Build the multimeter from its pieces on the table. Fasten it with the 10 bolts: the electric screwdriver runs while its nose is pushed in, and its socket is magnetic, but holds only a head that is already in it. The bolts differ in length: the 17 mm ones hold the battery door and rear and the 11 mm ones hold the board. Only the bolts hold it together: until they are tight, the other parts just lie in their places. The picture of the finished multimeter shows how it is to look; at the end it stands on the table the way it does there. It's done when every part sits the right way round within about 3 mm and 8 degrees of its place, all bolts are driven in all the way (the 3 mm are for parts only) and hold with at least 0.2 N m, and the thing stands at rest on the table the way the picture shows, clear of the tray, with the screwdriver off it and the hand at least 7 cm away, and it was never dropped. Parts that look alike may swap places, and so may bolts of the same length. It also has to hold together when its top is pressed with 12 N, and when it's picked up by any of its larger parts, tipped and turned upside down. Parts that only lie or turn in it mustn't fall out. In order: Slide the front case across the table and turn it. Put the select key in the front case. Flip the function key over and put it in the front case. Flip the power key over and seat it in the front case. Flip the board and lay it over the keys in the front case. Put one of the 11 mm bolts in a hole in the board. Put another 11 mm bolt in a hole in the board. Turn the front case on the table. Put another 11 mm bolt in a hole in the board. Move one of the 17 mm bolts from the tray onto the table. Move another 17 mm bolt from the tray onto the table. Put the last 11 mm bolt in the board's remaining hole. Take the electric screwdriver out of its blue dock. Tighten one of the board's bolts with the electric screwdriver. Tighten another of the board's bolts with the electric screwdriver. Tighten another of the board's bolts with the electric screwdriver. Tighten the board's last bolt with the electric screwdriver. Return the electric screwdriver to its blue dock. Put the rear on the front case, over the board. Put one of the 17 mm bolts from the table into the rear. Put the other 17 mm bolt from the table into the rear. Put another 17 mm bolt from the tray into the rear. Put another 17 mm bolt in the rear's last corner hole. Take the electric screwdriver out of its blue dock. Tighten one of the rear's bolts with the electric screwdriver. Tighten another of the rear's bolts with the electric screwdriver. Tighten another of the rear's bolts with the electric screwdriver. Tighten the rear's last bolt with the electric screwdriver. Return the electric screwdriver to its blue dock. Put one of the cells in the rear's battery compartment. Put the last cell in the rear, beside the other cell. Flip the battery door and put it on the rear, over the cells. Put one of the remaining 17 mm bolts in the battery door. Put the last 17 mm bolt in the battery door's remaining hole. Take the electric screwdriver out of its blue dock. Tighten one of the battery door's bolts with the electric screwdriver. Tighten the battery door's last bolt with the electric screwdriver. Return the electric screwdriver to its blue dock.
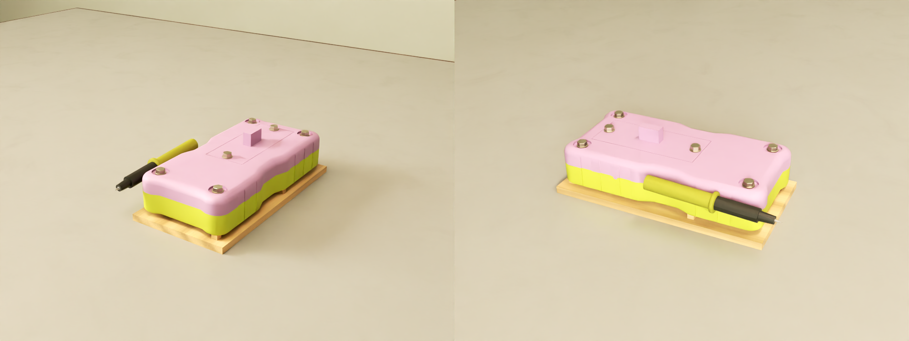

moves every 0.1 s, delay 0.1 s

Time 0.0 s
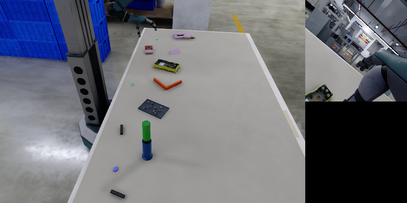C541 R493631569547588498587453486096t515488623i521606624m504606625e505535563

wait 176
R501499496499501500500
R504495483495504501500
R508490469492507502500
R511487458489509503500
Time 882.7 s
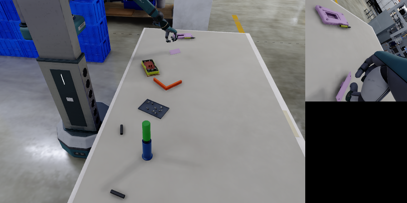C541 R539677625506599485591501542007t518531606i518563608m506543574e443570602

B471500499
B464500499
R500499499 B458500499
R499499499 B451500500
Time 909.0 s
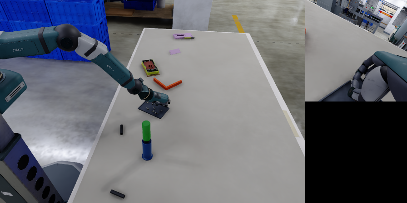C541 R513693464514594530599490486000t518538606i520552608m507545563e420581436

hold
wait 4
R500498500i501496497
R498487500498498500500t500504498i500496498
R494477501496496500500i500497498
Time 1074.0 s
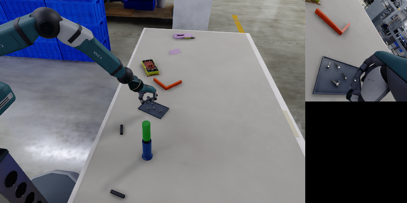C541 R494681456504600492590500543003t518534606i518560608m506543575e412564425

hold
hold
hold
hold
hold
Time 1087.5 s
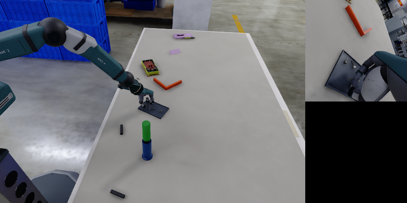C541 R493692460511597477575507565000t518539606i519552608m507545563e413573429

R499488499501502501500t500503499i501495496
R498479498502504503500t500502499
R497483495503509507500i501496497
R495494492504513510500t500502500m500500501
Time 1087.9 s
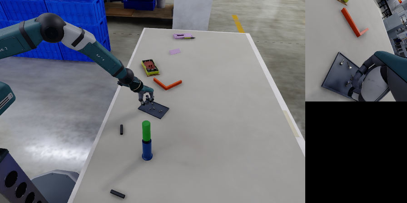C541 R493687460508597478578508562000t518538606i519552608m507545563e412569429

R495499491504515511500m500500502
R494500492504515511500
R494500492504515511500m500500502
R494500492504516510500
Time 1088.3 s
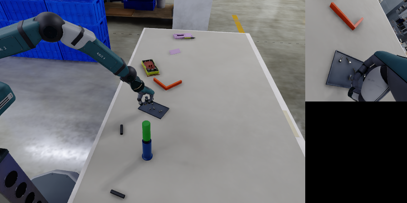C541 R490686457491598484586516548000t518538606i519552608m507545564e412568427

R494500491503516510500i500497497
R494500491503516510500t500501499m500499501
R494500491502516510500
R494500491502517510500
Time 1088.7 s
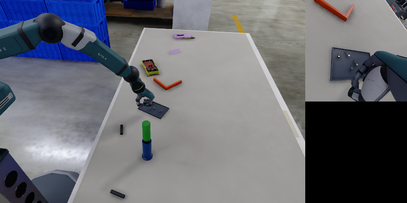C541 R486686453472596495592528525000t518538606i519552608m507544566e413568425

R493501491502517510500i501497498m500500501
R494500491501517509500
R494500491501516509500
R494500491501517509500
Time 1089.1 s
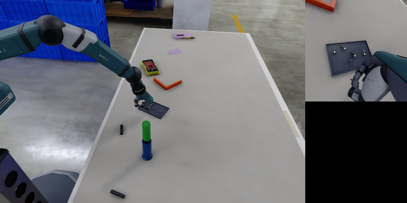C541 R483686450459591506591541504000t518538606i520552608m507544567e414569423

R493501491500517509500t500502500
R493500492500517509500
R493501492499517509500
R493501491499517508500
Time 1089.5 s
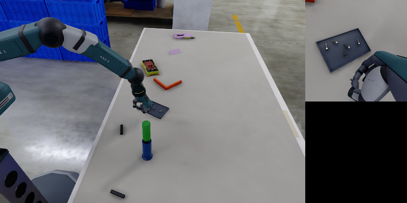C541 R480686448452586516585551485000t518538606i520552608m507544567e415570421

R493501491499517508500
R492500491498517508500
R492500491498517509500
R492500491497517509500
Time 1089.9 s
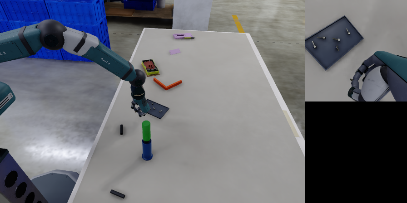C541 R477686444447580529570561462000t518538606i520552608m507544567e415571420

R492500492497517508500
R492500492496516508500
R492501491496516508500
R492501491496517508500
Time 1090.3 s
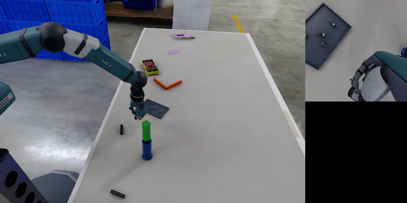C541 R473686441446575539551566444000t518538606i520552608m507544567e416573418

R492500492495517508500
R492500493495517508500
R491500493494516507500
R491500492494516507500
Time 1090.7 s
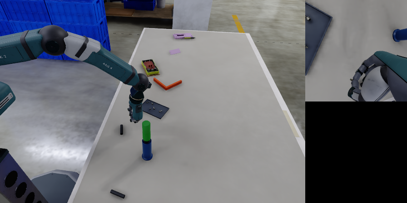C541 R470686438448572547527565429000t518538606i520552608m507544567e417575417

R491500492493516508500
R491500492493516508500
R492500493492516507500
R492500493492516507500
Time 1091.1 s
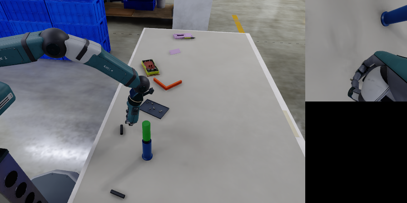C541 R466686434452571551503560420000t518538606i520552608m507544567e417577416

R491500493491515508500
R491500493491515508500
R491500493491515507500
R491500493490514507500
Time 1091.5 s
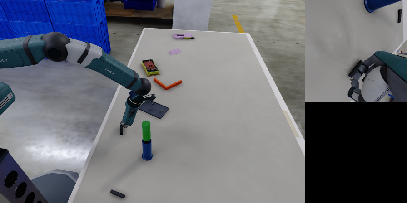C541 R463686432456573553481550415000t518538606i520552608m507544567e418580415

R491500493490514507500
R491500493489514507500
R492499493489513507500
R492499494490511506500
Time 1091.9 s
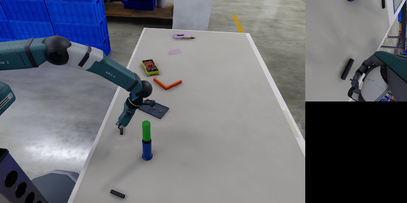C541 R460686428460576551459535416000t518538606i520552608m507544567e418583414

R495500497494507504500
hold
hold
hold
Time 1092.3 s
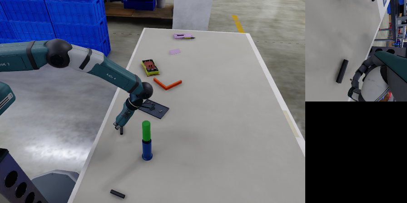C541 R458686427460578548448524418000t518538606i520552608m507544567e418585414

hold
B503500500
B510500500
B521500500
Rt501502500 B533500501
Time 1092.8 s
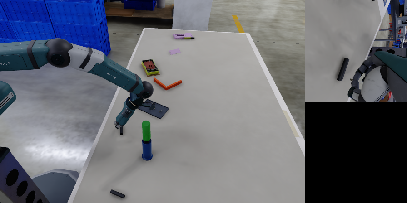C541 R458686429460578548448524418000t518538606i520552608m507544567e419586415

B543500501
B551500501
R500500502 B558500501
B564500502
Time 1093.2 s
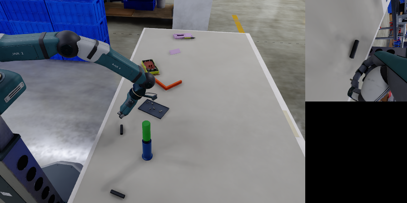C541 R461686448460578548448524418000t518538607i520552608m507544567e421585432

B568500502
R499500501 B571500502
B571500502
B569500502
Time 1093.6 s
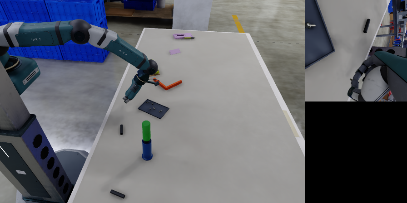C541 R465686477460578548449524418000t518538607i520552608m507544567e425585460

B566500501
B562500501
B555500501
R500500499 B547500501
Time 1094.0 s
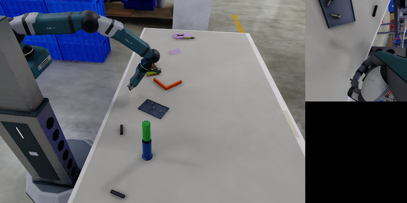C541 R469686504460578547449524417000t518538607i520552608m507544567e429585488

B538500501
B528500501
B516500501
R500499497
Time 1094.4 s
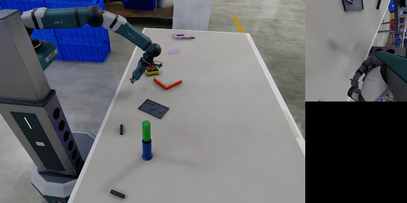C541 R470687518460578547449524417000t518538607i520552608m507544567e431585504

hold
hold
Rt500501499
hold
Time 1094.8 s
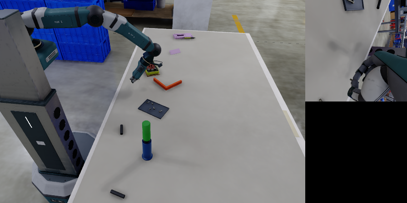C541 R471686519460578547449524417000t518538607i520552608m507544567e432585505

hold
hold
hold
hold
hold
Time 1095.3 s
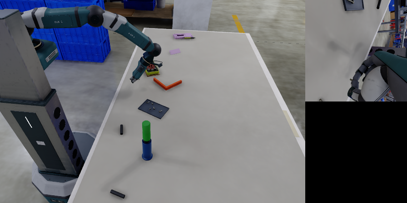C541 R471686519460578547449524417000t518538606i520552608m507544567e432585505

hold
R500504499
R501513497
R501517496500501500500
R500511497
hold
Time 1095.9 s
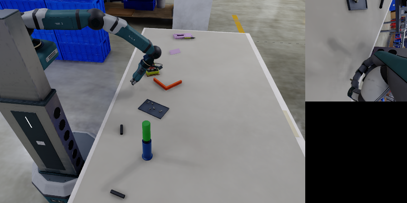C541 R471690518460578548449524417000t518538606i520552608m507544567e432590505

hold
R500500501
R500501501
R500504501
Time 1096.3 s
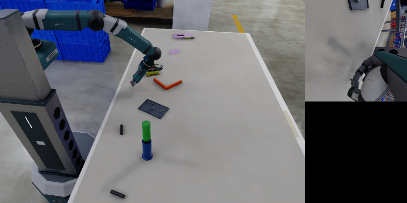C541 R471691518460578548448524418000t518538606i520552608m507544567e432590505

R500507501
R501509501
R500509500
R500506500
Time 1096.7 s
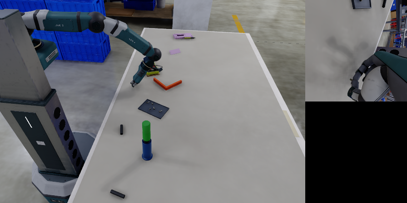C541 R471694518460578548449524418000t518538606i520552608m507544567e432593505

hold
hold
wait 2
R500501500
R500502500
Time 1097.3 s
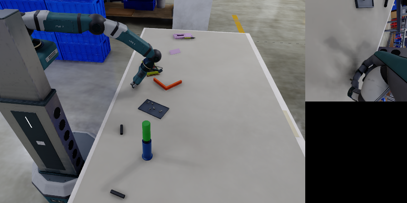C541 R471695518460578548449524418000t518538606i520552608m507544567e432595505

R500503500m500500501
R500503500t500501500i500498499
R500502500
Rm500500501
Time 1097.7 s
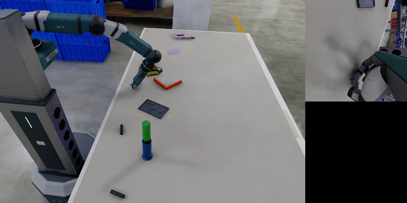C541 R471696518460578548449524418000t518538606i520552608m507544568e431596505

R500501500
hold
hold
hold
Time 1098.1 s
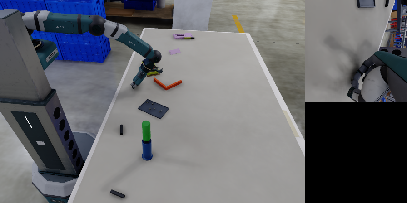C541 R471697518460578548449524418000t518538606i519552608m507544568e431596505

Rt500501500i500499499
Rt500500499i500501500
Rt500498500i500502500
Rt500497500i500503500
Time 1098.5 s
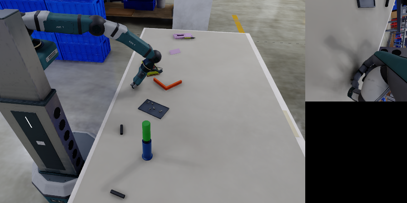C541 R471697518460578548449524418000t518538607i519552608m507544569e431596505

hold
Rt500501500
Rt500501500i499503501
Ri499503502
Rt500497500i499509501m500500502
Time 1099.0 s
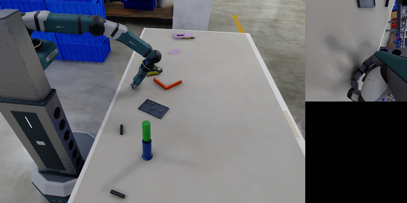C541 R471697518460578548449524418000t518536606i519554607m507544569e431596505

Ri499510501
Ri499510501m500500502
Ri499507501m500500502
Rt500497500i499508501m500500502
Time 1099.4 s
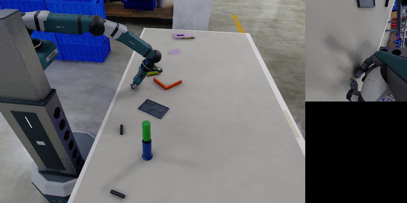C541 R471696518460578548449524418004t518533606i518562607m507544571e431596505

Ri499507501m500500502
R500494498501499500500m500500502
R500480498502498499500i499504502
R501476497505496497500i500498501
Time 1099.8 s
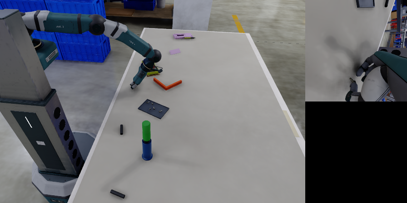C541 R471695518460578548449524417010t518531606i517568608m507544573e432596505

R501485497509492495500i501495500
R501496497511488493500i501495499
R502500497512487492500
R501501496511487492500
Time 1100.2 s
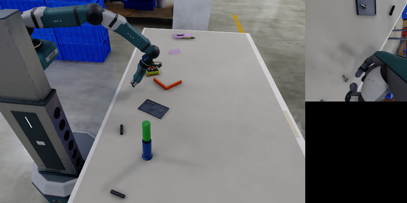C541 R472689517460575552463539416008t518530606i518564608m507544574e432583504

R501501496510486492500
R502501497510486492500
R502500498509485491500
R502501498509485491500
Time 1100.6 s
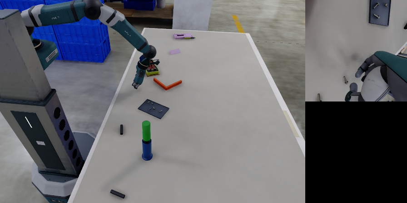C541 R472690516457572555485554417008t518531606i518564608m507544574e431575501

R502500497508485491500
R502501497507485492500
R502500498507485491500
R502500498506484491500
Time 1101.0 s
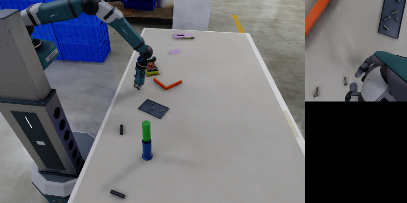C541 R473690514454571553507563423008t518531606i518564608m507544574e430569500

R502500497506484491500
R502500497505484491500
R502500498504484491500
R501500498504484491500
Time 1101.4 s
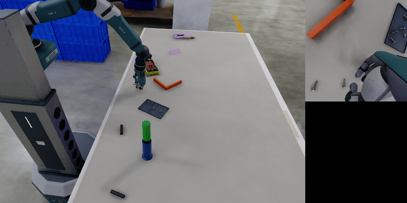C541 R474690513452574547536566434008t518531606i518564608m507544574e429565499

R501500498503483491500
R501500498503483491500
R501500498502484491500
R502499498501484490500
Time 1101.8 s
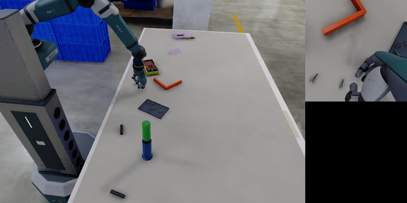C541 R474690512451577540556563447008t518531606i518564608m507544574e428561498

R501499498501483490500
R501500498500483491500
R501500498500483491500
R501500498499484491500
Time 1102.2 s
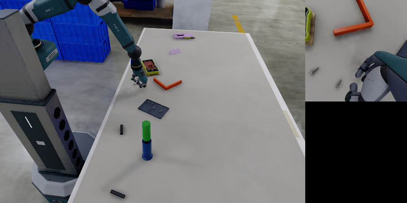C541 R475691511454584527577553466008t518531606i518564608m507544574e427558498

R500500499499484490500
R500500499498483490500
R500500499497483491500
R500500498497484491500
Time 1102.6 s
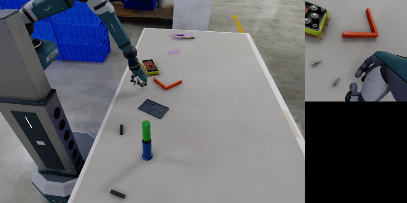C541 R476691509461591515590541485008t518531606i518564608m507544574e426555498

R501500498497484490500
R500500498496484490500
R500500499495484490500
R500500499495484490500
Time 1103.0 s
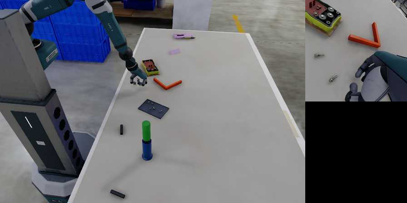C541 R476691508470595503596530502008t518531606i518564608m507544574e425553498

R500500499495485491500
R499500499495486491500
R499500499495488492500
R499501499496492495500
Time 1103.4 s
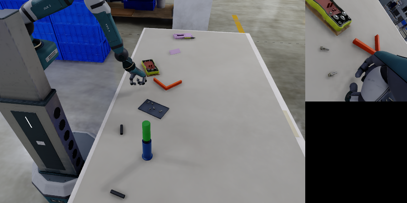C541 R477691507486598489596516524008t518531606i518564608m507544574e424552498

hold
hold
R500500500500500500500
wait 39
R502499492501503499500
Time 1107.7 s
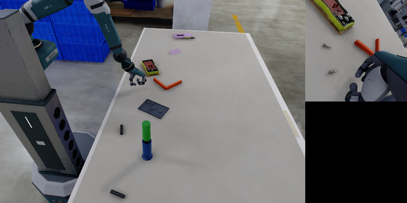C541 R477691507490599486595514528008t518531606i518564608m507544574e424553499

R507498479502508498500
R511498466503513498500
R514497458504517497500
R514497454505518497500
